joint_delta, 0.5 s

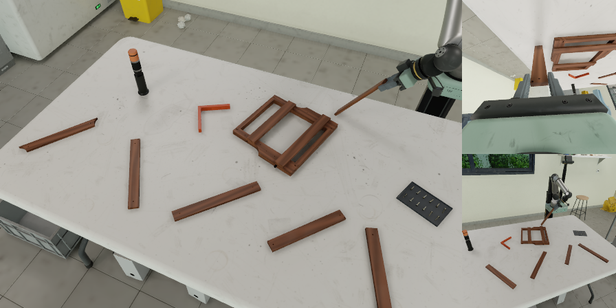R joints 52 32 50 92 117 -84 -62, 509 -288 984, -17 -61 -77, 97 -26 -1, 36. Torso joints 402. Base. Camera 1635 -325 1849, -57 -29 -77, -42 91 -3

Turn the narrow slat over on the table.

R453534514528543527582487
